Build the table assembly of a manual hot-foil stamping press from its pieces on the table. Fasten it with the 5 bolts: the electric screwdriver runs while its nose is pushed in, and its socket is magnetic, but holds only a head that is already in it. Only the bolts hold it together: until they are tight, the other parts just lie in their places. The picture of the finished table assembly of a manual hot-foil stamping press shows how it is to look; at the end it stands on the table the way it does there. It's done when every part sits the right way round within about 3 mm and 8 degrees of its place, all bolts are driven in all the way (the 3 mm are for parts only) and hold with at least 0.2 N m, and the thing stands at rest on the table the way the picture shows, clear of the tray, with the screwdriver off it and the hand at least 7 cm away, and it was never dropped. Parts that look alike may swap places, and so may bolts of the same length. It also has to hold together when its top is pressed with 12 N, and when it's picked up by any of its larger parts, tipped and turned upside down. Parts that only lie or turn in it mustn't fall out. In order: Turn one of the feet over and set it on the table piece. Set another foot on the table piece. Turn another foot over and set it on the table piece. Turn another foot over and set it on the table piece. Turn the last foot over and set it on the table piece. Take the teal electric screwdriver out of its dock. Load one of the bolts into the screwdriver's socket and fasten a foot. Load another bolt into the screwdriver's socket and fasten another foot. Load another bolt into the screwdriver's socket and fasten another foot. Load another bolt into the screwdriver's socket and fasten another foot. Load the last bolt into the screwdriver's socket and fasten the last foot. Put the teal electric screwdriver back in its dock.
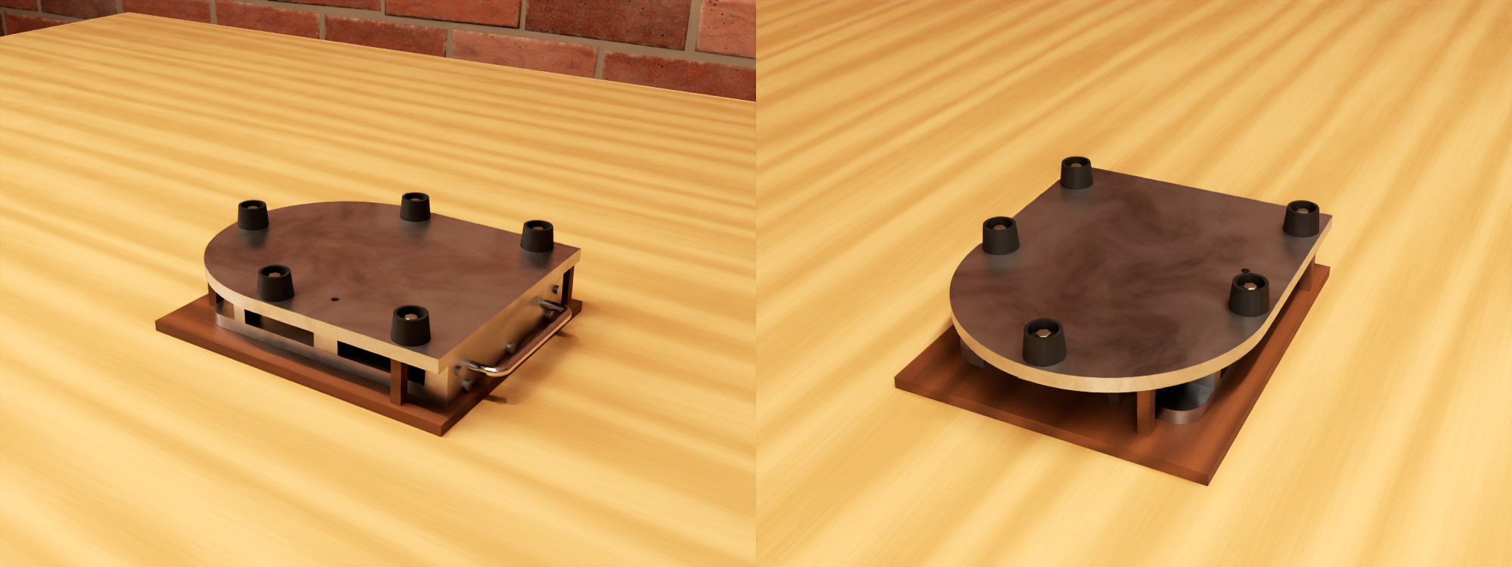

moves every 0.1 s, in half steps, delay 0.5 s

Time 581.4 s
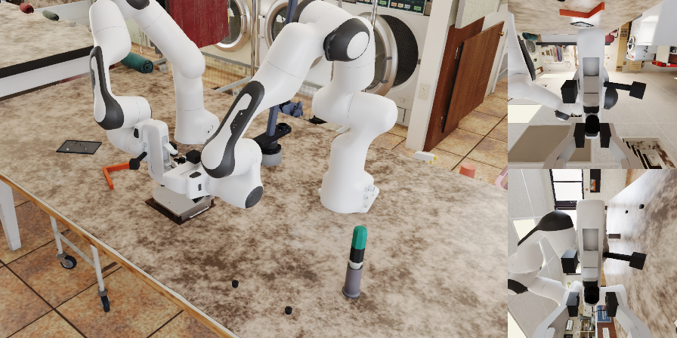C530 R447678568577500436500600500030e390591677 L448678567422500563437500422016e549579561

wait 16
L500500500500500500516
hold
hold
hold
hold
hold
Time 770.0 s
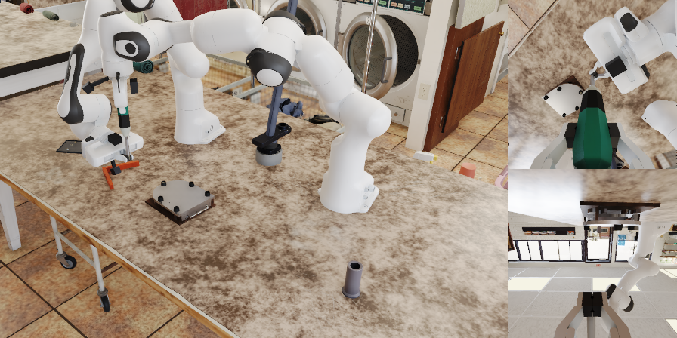C530 R401700608576515436564500577001e395584682 L401656608499600500480500598033e517596576

L500504500500538500500e497510488
L501502498500538500500
L501502498500538500500
L500502500500538500500
L498502499500538500500
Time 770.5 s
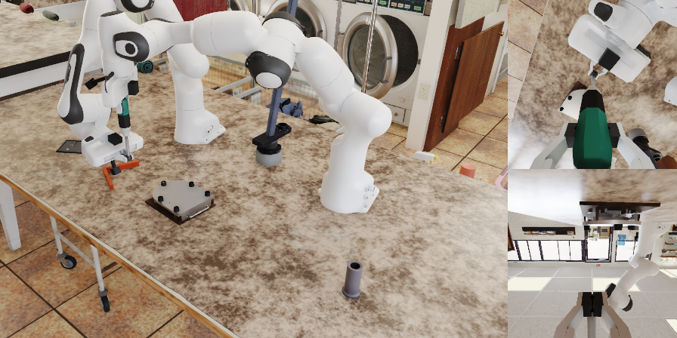C530 R401700608576515436564500577002e395584682 L401656608499600500520500598033e517597575

L498502499500538500500
L498502499500538500500
L500502500500538500500
L500502500500528500500
L500504500500500500500
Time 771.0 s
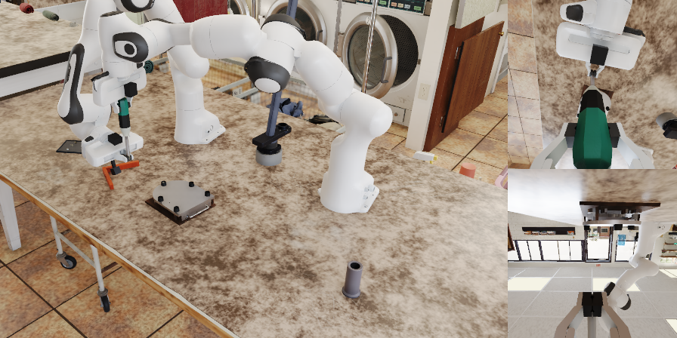C530 R401700608576515436564500577002e395584682 L401656608499600501554500584033e516599572

L500504500500478500500
L500502500500480500500
hold
hold
hold
